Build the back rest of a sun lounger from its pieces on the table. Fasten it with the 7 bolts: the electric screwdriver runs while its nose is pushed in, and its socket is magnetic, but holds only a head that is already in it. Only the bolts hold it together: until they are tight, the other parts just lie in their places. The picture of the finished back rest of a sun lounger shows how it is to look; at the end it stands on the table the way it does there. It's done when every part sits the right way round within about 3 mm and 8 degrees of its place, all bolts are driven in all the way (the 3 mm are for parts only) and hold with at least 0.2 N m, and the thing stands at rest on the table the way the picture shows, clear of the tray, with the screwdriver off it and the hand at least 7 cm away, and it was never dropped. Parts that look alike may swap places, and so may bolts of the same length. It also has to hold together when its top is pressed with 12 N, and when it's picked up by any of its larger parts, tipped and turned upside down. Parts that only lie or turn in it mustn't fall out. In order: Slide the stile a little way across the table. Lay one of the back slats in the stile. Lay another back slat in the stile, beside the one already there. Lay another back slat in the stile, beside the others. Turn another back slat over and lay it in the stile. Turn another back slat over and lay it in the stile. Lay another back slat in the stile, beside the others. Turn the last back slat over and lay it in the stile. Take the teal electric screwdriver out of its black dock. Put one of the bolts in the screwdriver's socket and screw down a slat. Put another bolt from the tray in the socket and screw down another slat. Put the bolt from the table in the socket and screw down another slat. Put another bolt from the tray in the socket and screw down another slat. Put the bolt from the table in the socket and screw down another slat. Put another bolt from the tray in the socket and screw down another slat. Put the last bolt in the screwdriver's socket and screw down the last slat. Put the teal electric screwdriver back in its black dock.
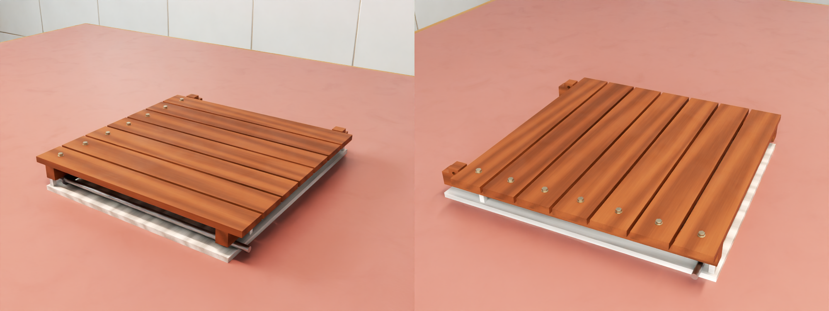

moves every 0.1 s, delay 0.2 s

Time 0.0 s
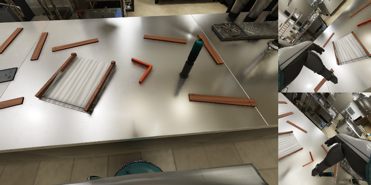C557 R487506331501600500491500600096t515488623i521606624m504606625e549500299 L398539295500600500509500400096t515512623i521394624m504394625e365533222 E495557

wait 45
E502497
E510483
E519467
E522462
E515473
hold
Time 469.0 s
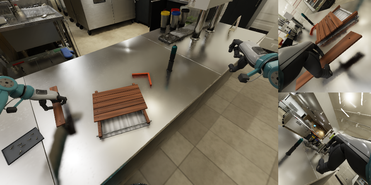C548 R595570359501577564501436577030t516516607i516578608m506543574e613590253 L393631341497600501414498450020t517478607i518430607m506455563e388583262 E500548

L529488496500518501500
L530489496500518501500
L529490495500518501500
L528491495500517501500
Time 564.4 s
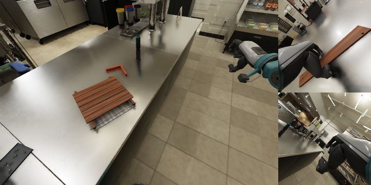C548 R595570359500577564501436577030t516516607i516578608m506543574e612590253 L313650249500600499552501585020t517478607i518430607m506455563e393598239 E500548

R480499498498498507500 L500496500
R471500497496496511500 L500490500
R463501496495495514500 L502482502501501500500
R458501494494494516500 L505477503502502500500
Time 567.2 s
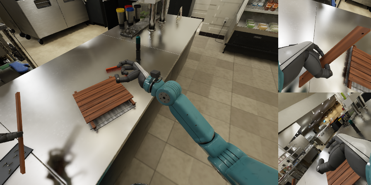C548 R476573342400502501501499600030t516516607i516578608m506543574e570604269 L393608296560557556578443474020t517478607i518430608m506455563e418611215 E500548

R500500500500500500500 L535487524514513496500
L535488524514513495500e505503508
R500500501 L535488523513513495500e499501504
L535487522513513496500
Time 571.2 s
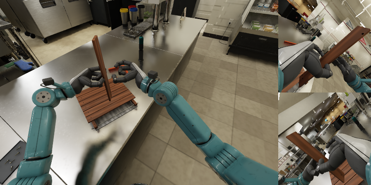C548 R475572342400501500500499600030t516516607i516578608m506543574e568604268 L468579342600500500500500400020t517478607i518430608m506455563e423610252 E500548

B524478564
B526476569
L501500500 B527476571
B527477569
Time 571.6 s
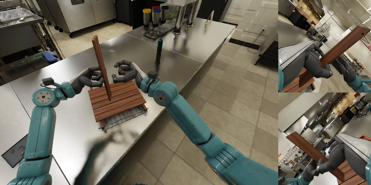C548 R474572342400500500500500600030t516516607i516578608m506543574e568604266 L468579342600500500500500400020t517478607i518430608m506455563e423610252 E500548

B525479565
B521481557
B517485547
B512489534
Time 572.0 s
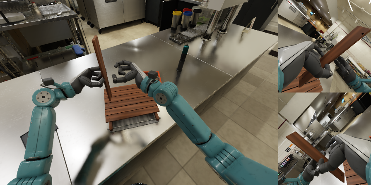C548 R474573342400500500500500600030t516516607i516578608m506543574e568604266 L468579342600500500500500400020t517478607i518430608m506455563e423610251 E500548

B507493520
B503497509
B502495510
B503490521
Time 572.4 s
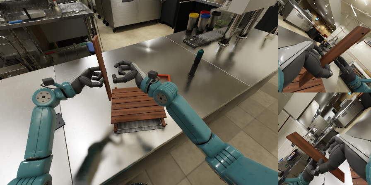C548 R474573342400500500500500600030t516516607i516578608m506543574e568604269 L468579342600500500500500400020t517478607i518430608m506455563e423610251 E500548

B505483536
B507477549
B509472559
B511469566
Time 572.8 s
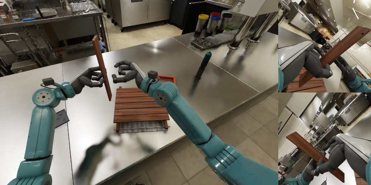C548 R474573342400501500500500600030t516516607i516578608m506543574e567604268 L468579342600500500500500400020t517478607i518430608m506455563e423610252 E500548

B512467570
Li501510497 B511467571
B511468569
B510470565
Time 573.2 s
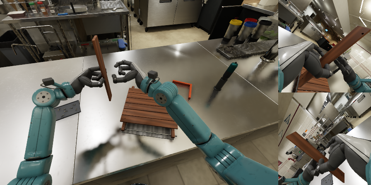C548 R474573342400500500500500600030t516516607i516578608m506543574e567604267 L468579342600500500500500400020t517478607i518430608m506455563e422610253 E500548

B509473558
B508478548
B506483536
B503490522
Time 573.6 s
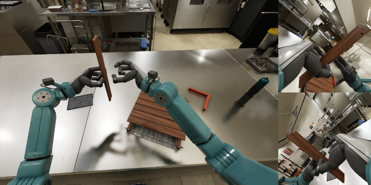C548 R474572342400500500500500600030t516516607i516578608m506543574e567604268 L468579342600500500500500400020t517478607i517430608m506455563e422610252 E500548

B501496509
hold
Li501510496
hold
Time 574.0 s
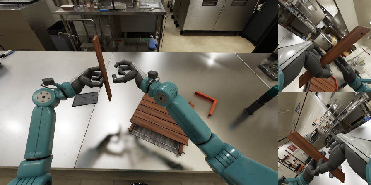C548 R474572342400500500500500600030t516516607i516578608m506543574e568604269 L468579342600500500500500400020t517478607i517430608m506455563e423610251 E500548

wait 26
Lt500490496
hold
hold
hold
hold
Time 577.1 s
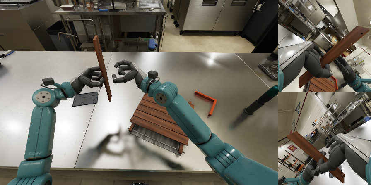C548 R474572342400500500500500600030t516516607i516578608m506543574e568604269 L468579342600500500500500400020t517477607i517430608m506455563e423610251 E500548

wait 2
R498500500
R492500500499500501500
R487501499
R483501499498499501500
R483501499 Li502510496
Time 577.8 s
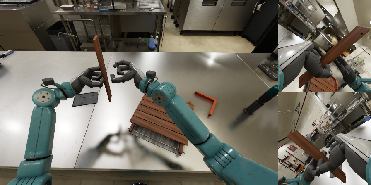C548 R472572342400500500500500600030t516516607i516578608m506543574e566604269 L468579342600500500500500400020t517477607i517430608m506455563e423610251 E500548

R486500500499500501500
R490500500
R493499500
R496500500 Lt500491497
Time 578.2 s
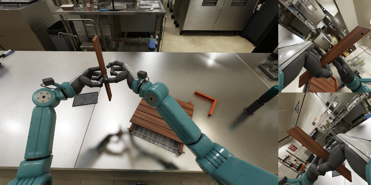C548 R466573341400498499499502600030t516516607i516578608m506543574e560604269 L468579342600500500500500400020t517477607i517430608m506455563e423610251 E500548

R498500501
hold
R499500500
Rt500501499i500498499
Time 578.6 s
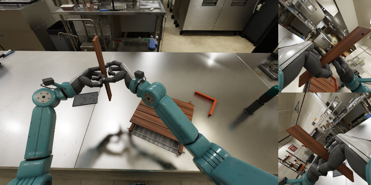C548 R464573342400498500499502600030t516516607i516578608m506543574e558604269 L468579342600500500500500400020t517477607i517430608m506455563e423610251 E500548

Rt500504499i500495500
hold
Rt501505500i501495500
Ri501495500
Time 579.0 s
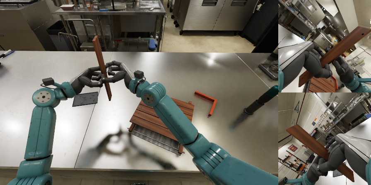C548 R464573342400498500499502600026t516518607i516575608m506543574e558604269 L468579342600500500500500400020t517477607i517430608m506455563e423610251 E500548

Rt501503500i501495500
Rt500498500i500499500
Rt499501499i500497498m500500499
Rt500506498i501494497m500500497
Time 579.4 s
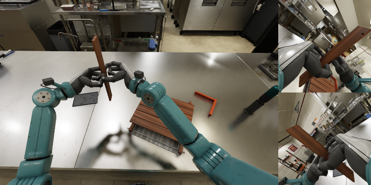C548 R464573342400498500500502600021t517521607i517571608m506543574e558604269 L468579342600500500500500400020t517477607i517430608m506455563e423610251 E500548

Rt500510497i501491496
Rt501508498m500500497
Rt501510498i502490497m500500497
Rm500500497
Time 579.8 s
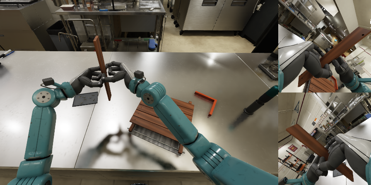C548 R464573342400498500499502600020t516522606i517570607m506543571e558604269 L468579342600500500500500400020t516477607i517430608m506455563e423610251 E500548

Rm500500497
Rm500500497
Rm500500497
Rm500500497
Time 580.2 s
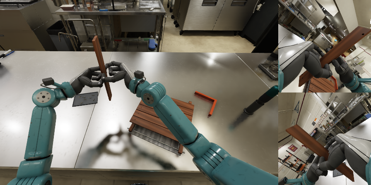C548 R464573342400498499499502600019t517522607i518570608m506543567e558604269 L468579342600500500500500400020t517477607i517430608m506455563e423610251 E500548

Ri501489496
Rm500501498
hold
Rm500501499
hold
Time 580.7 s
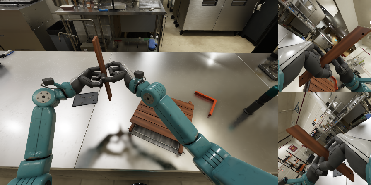C548 R464573342400498500499502600019t517522607i517570608m506544564e558604269 L468579342600500500500500400020t517477607i517430608m506455563e423610251 E500548

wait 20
Lt501493498i501507497
Lt500498499i500502499
Lt500501500i500499500
Lt500502500i500499500
Rt501510496 Lt500503500i500498500
Lt500503500i500498500
Lt499506501i499493500m500501502
Lt499504500i499494500m500501506
Lm500502507
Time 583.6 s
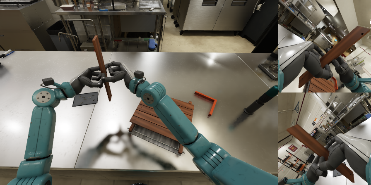C548 R464573342400498499499502600020t517522607i517570608m506545563e558604269 L468579342600500500500500400024t517481607i517428608m506455563e423610251 E500548

Lm500501507
Lm500500505
Lm500499504
hold
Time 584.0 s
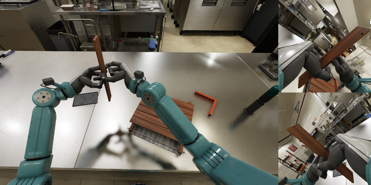C548 R464573342400498500499502600020t517522607i517570608m506545563e558604269 L468579342600500500500500400030t516484607i516422608m506457570e423610251 E500548

L499500500
L497500500
L491500500
L485500500
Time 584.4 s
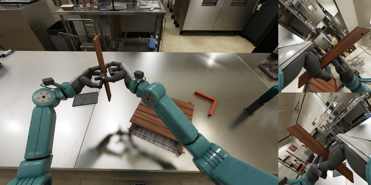C548 R464573342400498500499502600020t517522607i517570608m506545563e558604269 L468579342600500500500500400030t516484607i516422608m506457574e423610251 E500548

R501500500 L478500501501499502500
R501499499501499500500 L475499501502499504500
R503496498503496499500 L474497502503498507500
R505493497506494498500 L475495503503496511500
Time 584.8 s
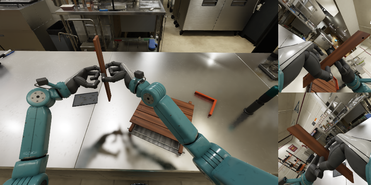C548 R464573342400498500499502600020t517522607i517570608m506545563e558604269 L462579342600501501501500400030t516484607i516422608m506457574e420609251 E500548

R508491495509491497500 L477494505505495514500
R510488493511489497500 L480494506506494516500
R511488494511488497500 L483495506506494515500
R511489494510489497500t500509497 L485495506505495514500
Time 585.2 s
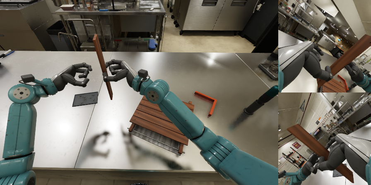C548 R466570340400501491491494599020t517522607i517570608m506545563e566600275 L451578343599515506505506400030t516484607i516422608m506456574e412606252 E500548

R512490496510490497500e530464522 L485495505505495514500
R511489496510490497500 L484495505505495515500
R511489495511488497500 L483495505505494515500
R511490492512487496500 L483495504506494515500
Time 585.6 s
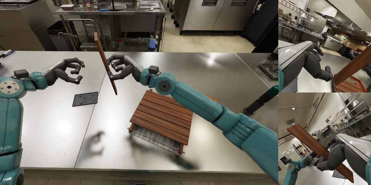C548 R471566337403508476475480595020t517522607i517570608m506545563e582585286 L444577346592535516511516402030t516484607i516422608m506457574e405603253 E500548

R512492491513486496500 L483495504506494516500
R513494492514486497500 L482495504506494517500
R512496492514486497500 L482496505506494517500
R511496492513486496500 L481496506506494517500
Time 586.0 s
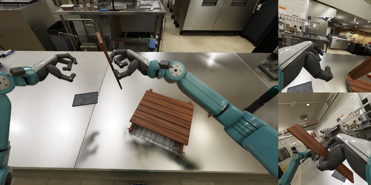C548 R476562334410519462457466584020t517522607i517570608m506545563e581585287 L436575349580553527514527405030t516484607i516422608m506457574e400599253 E500548

R512496492513486496500 L481495506506494517500
R512499492513486496500 L481495506506494517500e494494501
R512501493513487496500 L482495505506494517500
R512503492513487496500 L482495505507494517500
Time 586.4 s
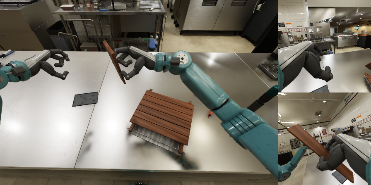C548 R481561330419530450442455568020t517522607i517570608m506545563e579583289 L429574351564567537514537408030t516484607i516422608m506456574e395595253 E500548

R512504492513487496500 L482496505507494517500
R511505492513487496500 L482496506506493517500
R511506493512487496500 L483496506506493517500
R511508492512487496500 L483496506506494517500
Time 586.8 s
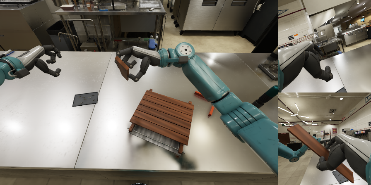C548 R488563326433547443427447543020t517522607i517570608m506545563e577579292 L419572354539577550511551414030t516484607i516422608m506456574e392593253 E500548

R511509492513486496500 L483497505506494517500
R511510491513486496500e499488507 L484497505505495515500
R512512491513486496500 L487498505504496512500
R512515491513487496500 L491499504503497508500
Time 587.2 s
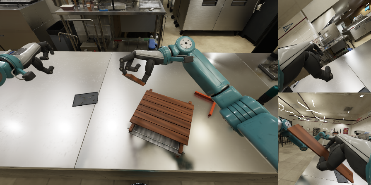C548 R493567323447561441418446517020t517522607i517570608m506545563e576575294 L410571357514579560505560420030t516484607i516422608m506456574e390591253 E500548

R512516491513487496500 L495500502502498505500
R512515490513486496500e502492503
R511515490513487496500
R511517490513487496500
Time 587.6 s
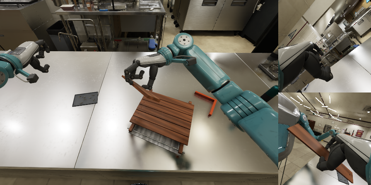C548 R499573319462574445414449490020t517522607i517570608m506545563e576572296 L406570359501577564500564423030t516484607i516422608m506456574e390591252 E500548

R511519490513487496500
R511521491513487496500
R512524491513487496500
R512526490513487496500
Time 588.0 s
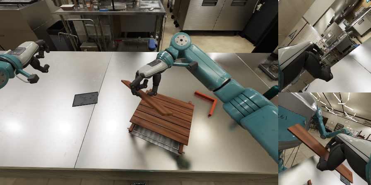C548 R504581315476586455416458465020t517522607i517570608m506545563e577571296 L406570359501577564500564423030t516484607i516422608m506456574e390591252 E500548

R512527490513487496500
R512528489513486496500t499509497e508502497
R512528489513486496500
R513530490513487496500
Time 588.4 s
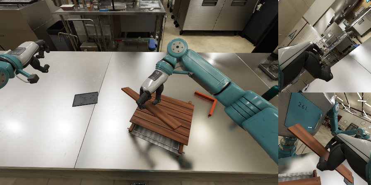C548 R510592311489594469423472442020t517522607i517570608m506545563e579572295 L406570359501577564500564423030t516484607i516422608m506456574e390591252 E500548

R512533490513487496500
R512535489513487496500
R512537488513487496500
R512538489512487496500
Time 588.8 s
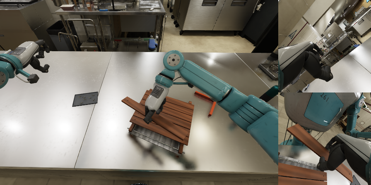C548 R515604308498599484434487426020t516522607i517570608m506545563e583575293 L406570359501577564500564423030t516484607i516422608m506456574e390591252 E500548

R511536490512488496500
R509533491511489497500
R508528493509491498500
R506520494506494498500
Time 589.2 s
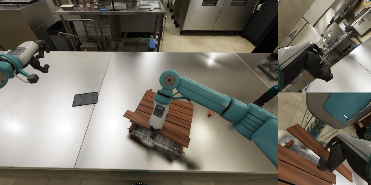C548 R521622304506600505451507413020t516522607i517570608m506545563e586579289 L406570359501577564500564423030t516484607i516422608m506456574e390591252 E500548

R504511496504496499500
R502505498
hold
hold
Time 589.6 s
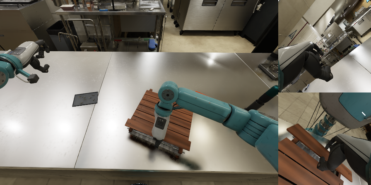C548 R523631302507598516460518410020t516522607i517570608m506545563e588582286 L406570359501577564500564423030t516484607i516422608m506456574e390591252 E500548

hold
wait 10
Rt501509496
hold
hold
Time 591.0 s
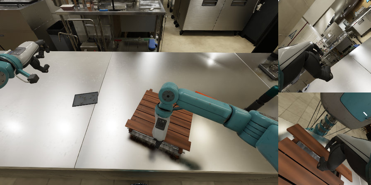C548 R524631302507598516461518410020t516522607i517570608m506545563e589582286 L406570359501577564500564423030t516484607i516422608m506456574e390591252 E500548

hold
hold
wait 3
Rt499509497
hold
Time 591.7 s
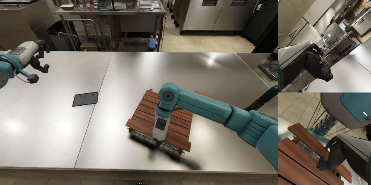C548 R524631302507598516461518410020t517522607i517570608m506545563e589582286 L406570359501577564500564423030t516484607i516422608m506456574e390591252 E500548

hold
hold
hold
hold
